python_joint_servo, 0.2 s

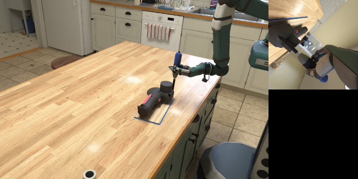R joints -42 63 130 -107 -91, 458 317 191, 99 9 7, -9 100 3, 26, tips 14 25 124, 23 66 125, 6 66 125. Torso joints 698. Base. Camera 78 1395 653, 45 -76 -47, -85 -52 4
arm.servo_j([-0.738, 1.096, 2.276, -1.876, -1.592])
arm.gripper.move(0.026)
arm.move_thumb(0.014, 0.025, 0.124)
arm.move_index(0.023, 0.066, 0.125)
arm.move_middle(0.006, 0.066, 0.125)
torso.move(0.698)
base.move(0.000, 0.000, 0.000)

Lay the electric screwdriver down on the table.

arm.servo_j([-0.736, 1.077, 2.289, -1.863, -1.591])
arm.gripper.move(0.011)
arm.move_thumb(0.019, 0.058, 0.111)
arm.move_index(0.022, 0.050, 0.119)
arm.move_middle(0.005, 0.050, 0.118)
